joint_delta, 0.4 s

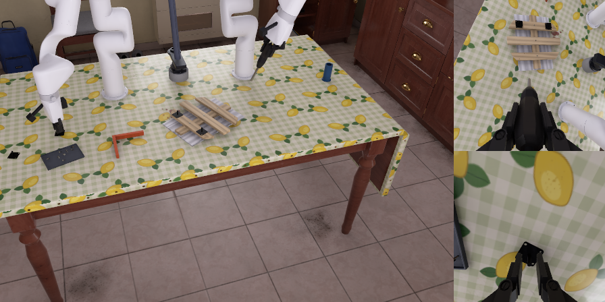R joints -7 3 -39 151 4 27 21, 306 -595 800, 0 0 -100, -94 -33 0, 22. L joints 0 -22 -8 125 19 85 -78, 400 299 1079, -8 -38 -92, -92 -33 22, 31. Camera 1942 -414 1961, -72 25 -65, 31 95 3

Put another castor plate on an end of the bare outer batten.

R498517507500526488482478 L500500500499500501499469
